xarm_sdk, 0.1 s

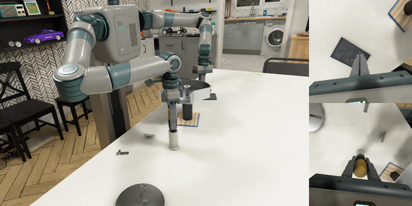R 549 -278 119, 0 0 -100, -61 79 0, 36. L 456 260 51, -2 -15 -99, -43 -89 14, 2. Base. Camera 925 -927 563, -52 74 -42, 83 55 -8
right.set_servo_cartesian([548.6, -278.4, 119.1, -180.0, 0.1, -142.6])
right.set_gripper_position(240)
left.set_servo_cartesian([456.2, 260.1, 51.3, 171.8, -2.6, -25.1])
left.set_gripper_position(11)
base.move(0.0, 0.0, 0.0)

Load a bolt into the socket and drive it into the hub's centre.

right.set_servo_cartesian([548.6, -277.6, 119.0, -180.2, 0.3, -142.6])
right.set_gripper_position(1)
left.set_servo_cartesian([457.1, 253.0, 74.4, 161.0, -9.7, -36.6])
left.set_gripper_position(0)
